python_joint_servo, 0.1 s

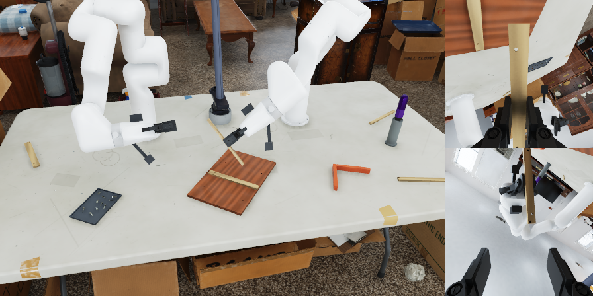R joints -2 15 -26 137 72 112 -8, 412 -236 232, 1 100 9, -84 6 -55, 68. L joints 135 -28 -96 134 52 20 42, 441 -40 180, 0 -79 -62, 84 -33 42, 17. Camera 1471 -265 861, -81 15 -56, 18 98 0
right.servo_j([-0.027, 0.266, -0.452, 2.393, 1.251, 1.961, -0.141])
right.gripper.move(0.068)
left.servo_j([2.356, -0.480, -1.677, 2.339, 0.903, 0.348, 0.737])
left.gripper.move(0.017)

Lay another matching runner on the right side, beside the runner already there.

right.servo_j([-0.079, 0.210, -0.526, 2.376, 1.069, 1.907, -0.178])
right.gripper.move(0.089)
left.servo_j([2.521, -0.227, -1.848, 2.354, 0.706, 0.442, 0.994])
left.gripper.move(0.000)
